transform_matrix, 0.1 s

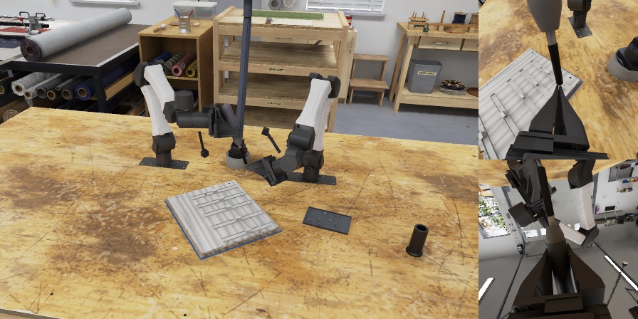R 207 26 239, -12 99 2, -99 -12 -10, 31. L 219 75 121, -7 -83 -55, -91 28 -31, 2. Camera 1373 222 798, -86 -14 -49, -17 99 2
right matrix: 0.096 -0.988 -0.121 0.207 0.035 -0.118 0.992 0.026 -0.995 -0.099 0.024 0.239; gripper: 0.031
left matrix: -0.413 -0.908 -0.068 0.219 -0.476 0.278 -0.834 0.075 0.777 -0.312 -0.547 0.121; gripper: 0.002

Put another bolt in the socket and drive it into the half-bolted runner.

right matrix: 0.096 -0.988 -0.121 0.207 0.035 -0.118 0.992 0.026 -0.995 -0.099 0.023 0.239; gripper: 0.027
left matrix: -0.347 -0.934 -0.085 0.219 -0.494 0.259 -0.830 0.076 0.798 -0.246 -0.551 0.121; gripper: 0.001
